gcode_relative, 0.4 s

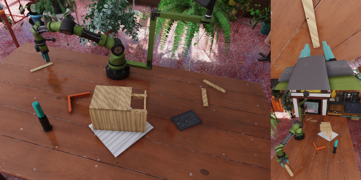R 58 -523 56, 1 0 -100, -58 -81 -1, 44. Camera 1028 377 887, -70 -17 -70, -25 97 2

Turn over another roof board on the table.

G91 G1 X-5.7 Y4.4 Z-6.5 A0.0 B-0.1 C-0.6 S51.1
